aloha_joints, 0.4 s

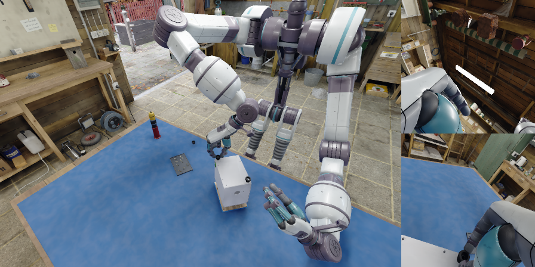R joints 112 20 -130 121 -112 88 -20, 529 -78 218, 1 1 -100, 56 -83 0, 6, tips 22 40 153, 24 76 155, 9 55 79. L joints 28 17 -2 68 143 -83 -22, 639 197 302, -38 -85 35, -84 16 -52, 19, tips 21 -31 153, 22 -86 155, 9 -54 92. Torso joints 563. Base. Camera 1039 244 843, -60 -49 -64, -60 80 -5
[0.486, 0.291, -0.029, 1.191, 2.500, -1.453, -0.377, 0.16, 0.021, -0.031, 0.153, 0.022, -0.086, 0.155, 0.009, -0.054, 0.092, 1.959, 0.353, -2.260, 2.111, -1.957, 1.532, -0.356, 0.05, 0.022, 0.040, 0.153, 0.024, 0.076, 0.155, 0.009, 0.055, 0.079, 0.563, 0.000, 0.000, 0.000]

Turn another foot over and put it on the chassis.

[0.485, 0.291, -0.029, 1.192, 2.500, -1.453, -0.377, 0.16, 0.021, -0.031, 0.153, 0.022, -0.086, 0.155, 0.009, -0.055, 0.092, 1.951, 0.348, -2.263, 2.105, -1.960, 1.531, -0.355, 0.00, 0.024, 0.051, 0.150, 0.025, 0.064, 0.152, 0.009, 0.055, 0.079, 0.563, 0.000, 0.000, 0.000]
